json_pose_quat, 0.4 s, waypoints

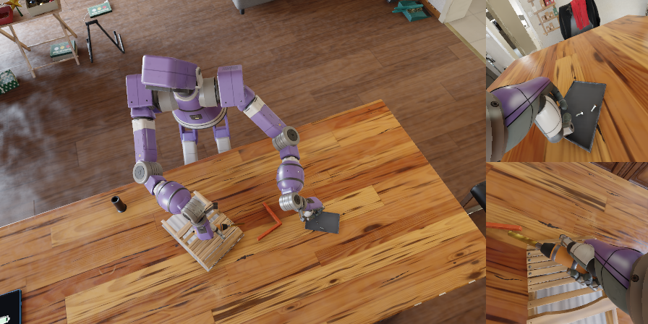R 538 36 869, -56 8 -82, 83 8 -56, 0, tips 66 96 78, 21 32 75, 5 28 62, -11 27 53. L 503 493 780, 18 10 -98, 50 -87 0, 1, tips 17 -35 106, 18 -59 108, 7 -43 74, -10 -40 66. Base. Camera 1204 233 2397, -54 -2 -84, 7 99 -7
{"right": {"position": [0.538, 0.036, 0.869], "rotation": [0.241, -0.655, -0.695, 0.172], "gripper": 0.000, "thumb": [0.066, 0.096, 0.078], "index": [0.021, 0.032, 0.075], "middle": [0.005, 0.028, 0.062], "ring": [-0.011, 0.027, 0.053]}, "left": {"position": [0.503, 0.493, 0.780], "rotation": [0.027, -0.961, -0.256, -0.101], "gripper": 0.001, "thumb": [0.017, -0.035, 0.106], "index": [0.018, -0.059, 0.108], "middle": [0.007, -0.043, 0.074], "ring": [-0.010, -0.040, 0.066]}, "base": [0.000, 0.000, 0.000]}

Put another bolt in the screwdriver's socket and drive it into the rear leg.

{"right": {"position": [0.538, 0.037, 0.870], "rotation": [0.240, -0.655, -0.696, 0.171], "thumb": [0.064, 0.095, 0.080], "index": [0.021, 0.031, 0.069], "middle": [0.006, 0.030, 0.059], "ring": [-0.011, 0.030, 0.050]}, "left": {"position": [0.502, 0.494, 0.780], "index": [0.018, -0.059, 0.107], "middle": [0.006, -0.043, 0.074]}, "base": [0.003, -0.007, 0.008]}
